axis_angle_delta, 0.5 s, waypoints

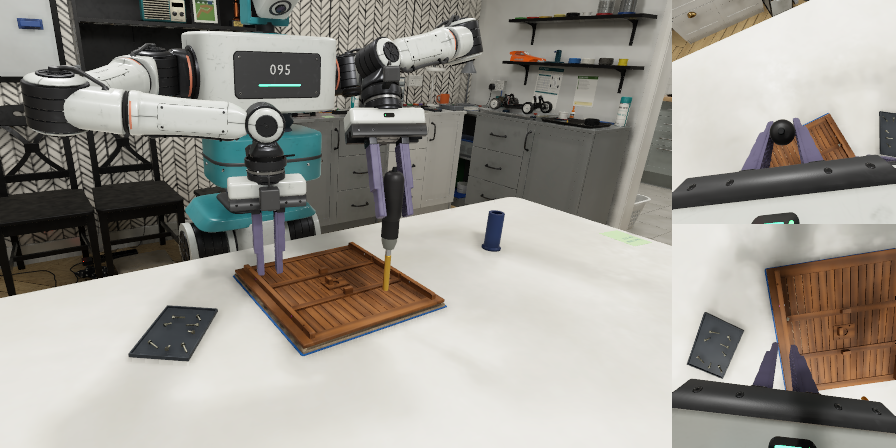R 400 -137 88, 0 2 -100, 27 96 2, 22. L 551 19 221, 46 -14 -87, -29 -96 0, 34. Base. Camera 1107 -431 457, -80 49 -35, 51 86 3

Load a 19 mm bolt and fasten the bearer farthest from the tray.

right position: -0.6 -2.3 -0.1; rotation: 0.03 0.01 -1.00 40.8
left position: 0.0 0.0 0.1; rotation: 0.27 -0.66 0.70 0.2; gripper: 0.0
base: 0.0 0.0 0.0
